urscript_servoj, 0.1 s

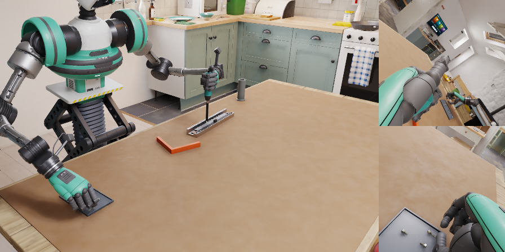R joints 19 47 -4 82 70 -52 -16, 558 -396 22, 8 23 -97, 98 15 12, 1, tips 17 36 107, 18 59 108, 6 43 74, -10 41 66, -21 39 60. L joints -3 41 19 101 132 -75 11, 408 260 240, -27 -96 4, -96 27 -2, 0, tips 65 -96 79, 22 -47 82, 5 -45 82, -11 -38 79, -29 -51 78. Torso joints 237. Base. Camera 1334 -843 658, -60 69 -41, 75 66 1
servoj([0.3246, 0.8200, -0.0749, 1.4286, 1.2252, -0.9112, -0.2745]) # right
rq_move(253) # right
set_thumb([0.017, 0.036, 0.107]) # right
set_index([0.018, 0.059, 0.108]) # right
set_middle([0.006, 0.043, 0.074]) # right
set_ring([-0.010, 0.041, 0.066]) # right
set_little([-0.021, 0.039, 0.060]) # right
servoj([-0.0485, 0.7082, 0.3261, 1.7705, 2.3109, -1.3057, 0.1875]) # left
rq_move(255) # left
set_thumb([0.065, -0.096, 0.079]) # left
set_index([0.022, -0.047, 0.082]) # left
set_middle([0.005, -0.045, 0.082]) # left
set_ring([-0.011, -0.038, 0.079]) # left
set_little([-0.029, -0.051, 0.078]) # left
set_torso([0.237])
set_base([0.000, 0.000, 0.0000])

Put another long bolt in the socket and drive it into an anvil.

set_ring([-0.010, 0.040, 0.065]) # right
servoj([-0.0513, 0.7045, 0.3227, 1.7673, 2.3046, -1.3079, 0.1774]) # left
set_thumb([0.064, -0.096, 0.080]) # left
set_index([0.022, -0.047, 0.079]) # left
set_middle([0.005, -0.045, 0.079]) # left
set_ring([-0.011, -0.040, 0.076]) # left
